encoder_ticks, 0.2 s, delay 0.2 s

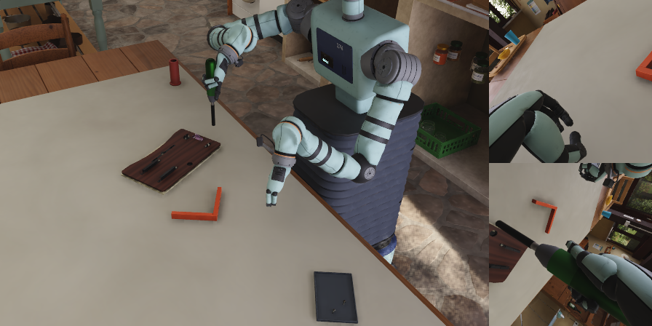R joints 69 45 -44 124 58 -100 11, 555 -92 276, 80 -38 -47, 34 93 -17, 0, tips 57 79 66, 17 28 69, 4 21 57. L joints 31 14 1 111 50 -143 111, 512 276 72, -1 -19 -98, -65 -75 15, 4, tips 15 -27 90, 15 -52 92, 5 -36 62. Torso joints 206. Base. Camera 1100 1189 1003, -39 -70 -59, -88 48 0
2832,2560,1552,3459,2712,905,2174,0,57,79,66,17,28,69,4,21,57,2402,2209,2059,3315,2613,418,3306,4,15,-27,90,15,-52,92,5,-36,62,206,0,0,2048

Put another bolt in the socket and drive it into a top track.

2897,2513,1549,3423,2759,848,2205,0,54,80,68,17,27,63,5,25,50,2411,2245,2161,3251,2580,368,3369,4,15,-27,91,15,-52,91,5,-36,62,206,0,0,2048
